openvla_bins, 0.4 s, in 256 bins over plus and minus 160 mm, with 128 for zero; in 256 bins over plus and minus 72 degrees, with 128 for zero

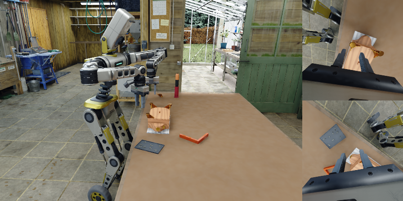R -66 26 1249, 0 95 32, -69 -23 68, 42. L 2 -58 1546, 1 95 33, 100 0 -2, 42. Base. Camera 646, 0 -95 -32

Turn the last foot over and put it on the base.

128 128 128 128 128 128 97 143 120 201 128 138 132 97 128 128 128
